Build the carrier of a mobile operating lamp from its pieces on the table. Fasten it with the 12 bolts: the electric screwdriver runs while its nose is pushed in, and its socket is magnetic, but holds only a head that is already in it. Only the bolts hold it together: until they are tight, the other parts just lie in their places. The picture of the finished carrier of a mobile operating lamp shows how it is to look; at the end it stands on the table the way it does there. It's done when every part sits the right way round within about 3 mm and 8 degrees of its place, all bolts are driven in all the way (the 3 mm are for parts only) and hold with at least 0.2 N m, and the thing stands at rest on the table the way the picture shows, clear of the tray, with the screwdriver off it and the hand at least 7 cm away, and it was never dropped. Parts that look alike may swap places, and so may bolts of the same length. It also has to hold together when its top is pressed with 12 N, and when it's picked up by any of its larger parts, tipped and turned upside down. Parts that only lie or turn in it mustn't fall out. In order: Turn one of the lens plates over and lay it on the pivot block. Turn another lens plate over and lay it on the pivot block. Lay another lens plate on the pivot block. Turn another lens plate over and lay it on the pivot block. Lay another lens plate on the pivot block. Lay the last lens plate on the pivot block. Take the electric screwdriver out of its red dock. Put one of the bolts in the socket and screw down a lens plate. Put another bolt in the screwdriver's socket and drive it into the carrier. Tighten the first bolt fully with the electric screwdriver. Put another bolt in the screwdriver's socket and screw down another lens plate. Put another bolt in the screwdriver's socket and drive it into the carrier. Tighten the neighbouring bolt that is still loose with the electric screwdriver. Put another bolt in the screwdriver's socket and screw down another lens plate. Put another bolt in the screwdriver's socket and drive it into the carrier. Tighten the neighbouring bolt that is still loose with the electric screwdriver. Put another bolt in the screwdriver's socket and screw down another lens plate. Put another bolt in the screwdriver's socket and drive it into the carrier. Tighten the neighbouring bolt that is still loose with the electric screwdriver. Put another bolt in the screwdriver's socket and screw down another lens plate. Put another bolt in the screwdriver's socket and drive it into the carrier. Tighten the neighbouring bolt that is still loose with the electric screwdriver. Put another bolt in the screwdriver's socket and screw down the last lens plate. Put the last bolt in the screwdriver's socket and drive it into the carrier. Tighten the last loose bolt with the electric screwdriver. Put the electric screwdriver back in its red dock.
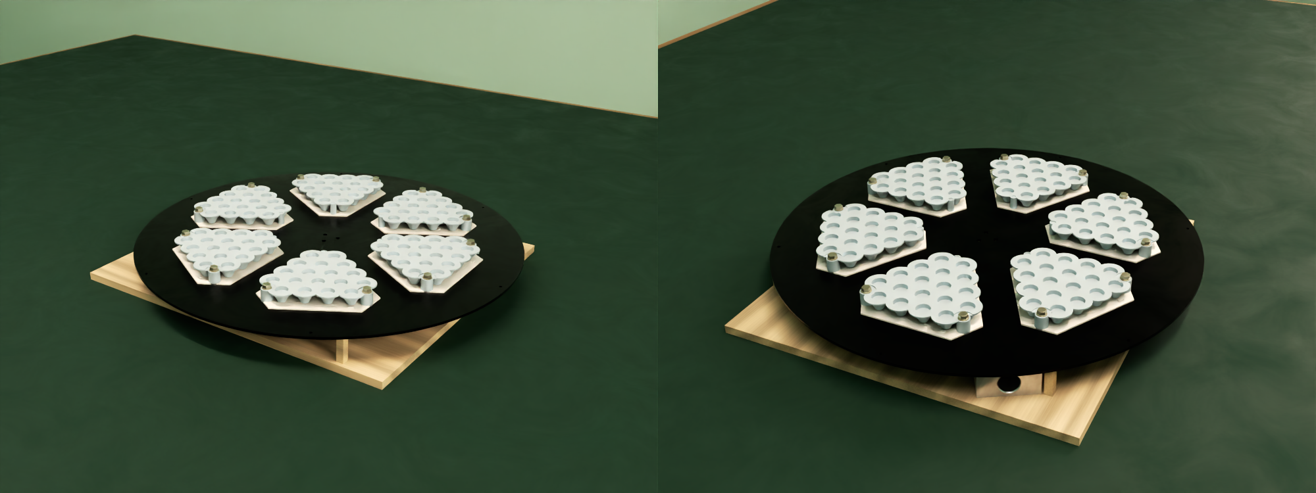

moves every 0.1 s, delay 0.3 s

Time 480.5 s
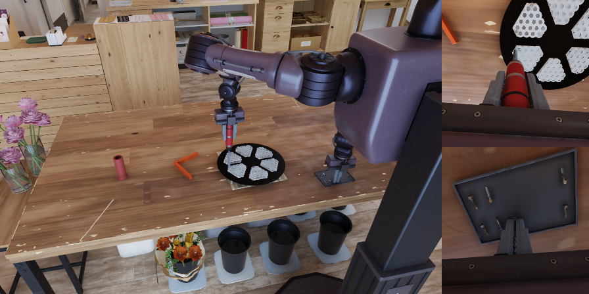C535 R622717502500600500599500512002e689613490 L507669514500600500598500521029e490562452

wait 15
R501496499 L501500499
R500486499500499501500 L501501499
R497478501500495505500 L501502499
R492477503499488511500 L501503499
R488481506498482516500 L500503499
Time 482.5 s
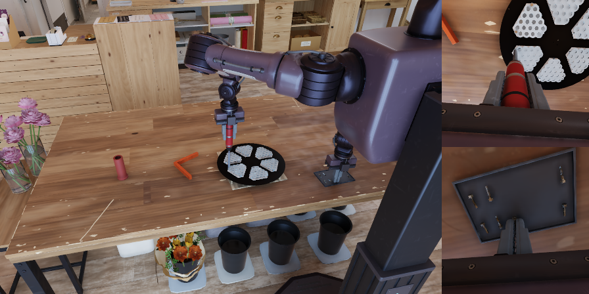C535 R622716502500600500599500512002e689613490 L507669514500600501598500521029e490562452

R486487509499478519500 L501503499
R485490509502477521500
R484490509503478522500
R484490509505479522500
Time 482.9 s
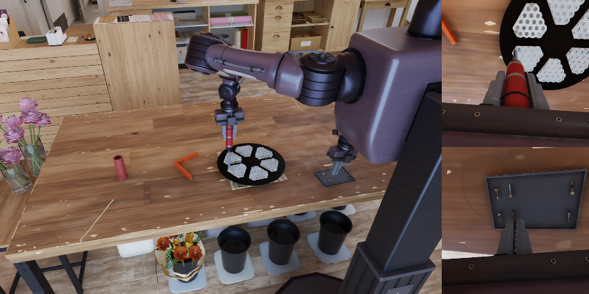C535 R617706504482598496593518533002e696608491 L507670515500600500598500521029e490562453

R484491509507479523500 L500503498
R485491508508480523500
R485490509509482523500
R485489509511483523500
